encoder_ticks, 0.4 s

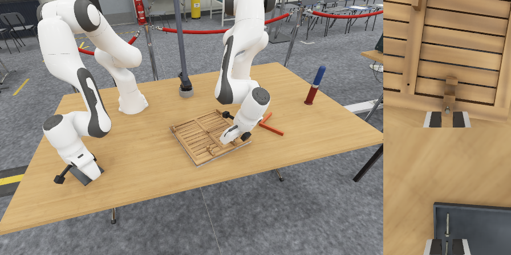R joints -28 30 6 131 6 17 -159, 555 -551 789, 7 6 -100, -75 -65 -9, 11. L joints 31 31 -7 116 24 49 29, 553 114 827, -29 -13 -95, -40 92 -1, 12. Camera 1155 -205 1467, -74 14 -65, 23 97 -5
1735,2388,2115,3538,2116,2242,242,11,2395,2402,1965,3365,2318,2601,2378,12

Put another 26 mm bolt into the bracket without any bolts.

1724,2403,2127,3539,2165,2218,198,11,2406,2382,1952,3367,2315,2622,2382,12
